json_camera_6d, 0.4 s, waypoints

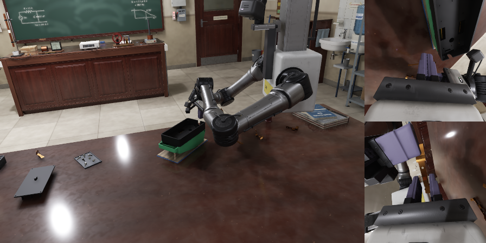R 157 -58 1470, 43 51 -75, 8 80 59, 20. L 102 -31 1424, -4 84 54, -44 -50 74, 0. Base. Camera 779, -6 -91 -41
{"right": {"position": [0.157, -0.058, 1.470], "rotation": [-0.897, 0.317, -0.306, 0.081, 0.802, 0.592], "gripper": 0.020}, "left": {"position": [0.102, -0.031, 1.424], "rotation": [-0.895, 0.215, -0.391, -0.445, -0.502, 0.742], "gripper": 0.000}, "base": [0.000, 0.000, 0.000]}

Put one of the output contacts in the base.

{"right": {"position": [0.158, -0.056, 1.467], "rotation": [-0.898, 0.317, -0.306, 0.081, 0.801, 0.593], "gripper": 0.000}, "left": {"position": [0.102, -0.031, 1.424], "rotation": [-0.895, 0.216, -0.391, -0.445, -0.502, 0.742], "gripper": 0.000}, "base": [0.000, 0.000, 0.000]}
